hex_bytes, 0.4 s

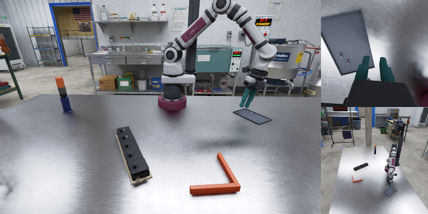R 407 310 723, -16 98 7, -97 -15 -16, 19. Camera 1137, 0 40 92, 100 1 0

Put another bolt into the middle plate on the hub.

6175788E298F9089EFC33
